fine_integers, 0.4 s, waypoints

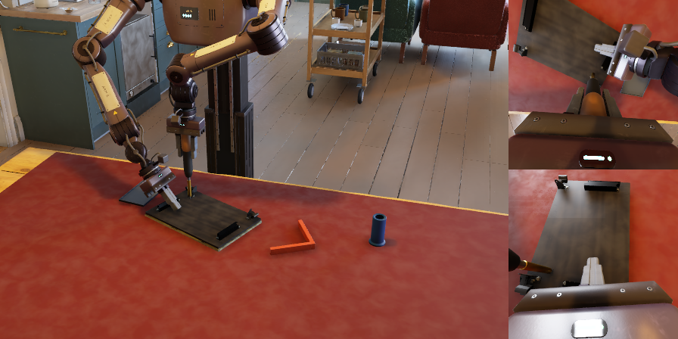R 441 15 31, 12 64 -76, 99 -17 1, 0. L 358 27 178, 2 0 -100, 0 -100 0, 34. Base. Camera 1922 746 1007, -85 -27 -46, -30 95 -1
44124,1509,3054,-19822,-16700,-7387,0,35782,2731,17809,31385,27,334,3399,0,0,0

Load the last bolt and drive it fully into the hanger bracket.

44067,1490,2588,-19877,-16723,-7324,0,35835,2765,17676,31387,24,324,8,2,16,1
